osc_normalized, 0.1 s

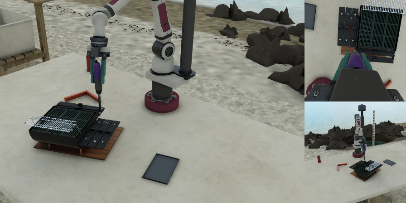R 359 -51 243, 23 12 -97, 43 -90 -1, 29. Camera 1178 902 839, -68 -55 -49, -64 77 1

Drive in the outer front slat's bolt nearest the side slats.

[0.001, 0.001, -0.006, 0.000, 0.000, 0.000, 1.00]
